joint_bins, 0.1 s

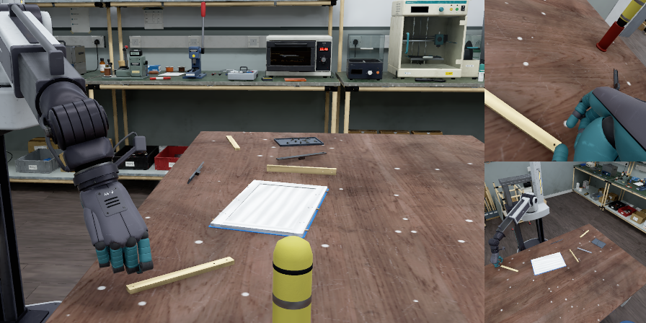R joints 54 78 146 10 -54 -5, 483 -523 800, -2 25 -97, 63 -75 -21, 10, tips 18 27 104, 18 68 105, 6 37 86, -9 32 79, -18 32 70. Torso joints 645. Base. Camera 718 -1243 1165, -9 96 -26, 100 9 0

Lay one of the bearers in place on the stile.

128 128 128 128 128 128 28 128 128 128 128 128 128 128 128 128 128 128 128 128 128 128 128 128 128 128
